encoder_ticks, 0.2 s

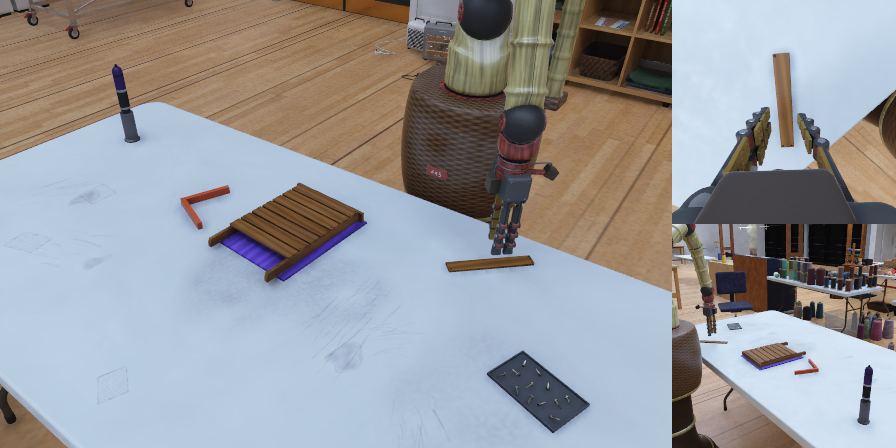R joints -35 18 40 105 0 18 84, 398 257 75, 0 0 -100, -74 -67 0, 44. Torso joints 266. Base. Camera 1427 565 828, -66 -48 -58, -59 81 0
1651,2249,2502,3238,2045,2252,2998,44,266,0,0,2048

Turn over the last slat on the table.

1618,2252,2511,3240,2041,2234,3029,44,266,0,0,2048
